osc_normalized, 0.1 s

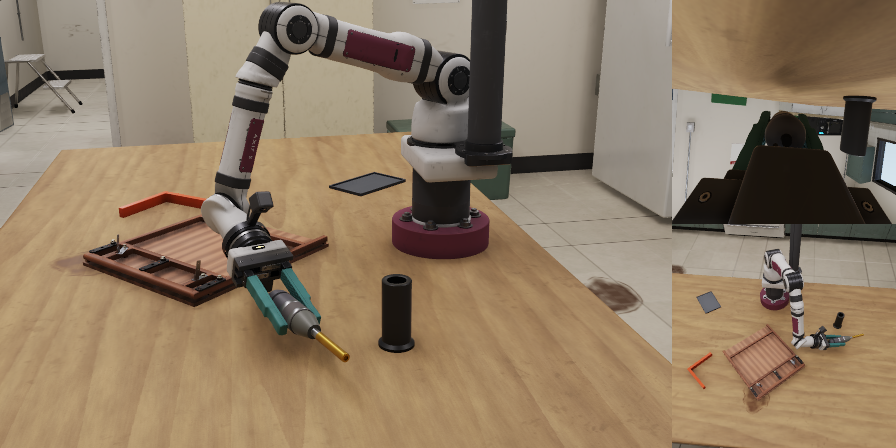R 289 365 808, -34 87 -35, -93 -36 -2, 36. Camera 360 1285 1254, -13 -94 -33, -99 14 -2

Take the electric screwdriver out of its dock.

[0.000, -0.002, -0.029, 0.000, 0.000, 0.000, 0.99]
